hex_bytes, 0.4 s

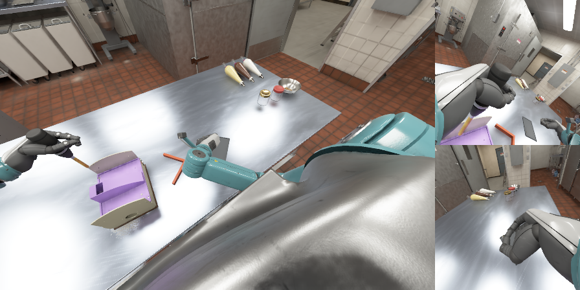R -60 504 388, -42 65 64, 86 6 50, 0, tips 19 41 105, 20 54 107, 6 44 65. L -417 340 257, 93 22 31, 30 7 -95, 0, tips 15 -44 122, 21 -47 125, 5 -40 121. Base. Head -36 55. Camera 665, 0 82 57, 100 0 0

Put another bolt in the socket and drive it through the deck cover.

AB45BA72ABFEAE94FAFFF8008008008008008008008008009BB74DB208238007F9FFF800800800800800800800800800800800800800800
